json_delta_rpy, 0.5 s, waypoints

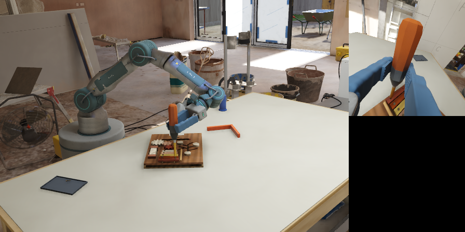R 625 21 175, -7 -96 -27, -100 7 1, 33. Base. Camera 1688 -878 713, -71 62 -34, 67 74 -5

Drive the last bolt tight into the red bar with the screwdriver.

{"arm": {"position": {"x": 0.0, "y": 0.0, "z": 8.8}, "rotation": {"roll": -0.1, "pitch": -0.1, "yaw": 0.0}, "grip": 0.22}}
